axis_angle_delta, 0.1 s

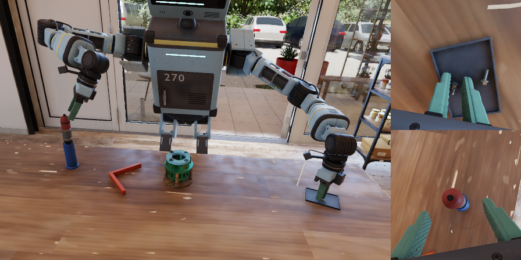R 422 -398 231, 22 -45 -87, -90 -43 0, 72. L 552 526 22, 4 -5 -100, -68 73 -6, 17. Base. Camera 1282 64 609, -90 0 -44, -3 100 5

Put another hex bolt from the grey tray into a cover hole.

left position: 0.0 0.0 -0.4; rotation: 0.45 -0.85 0.27 0.1
base: 0.0 0.0 0.0
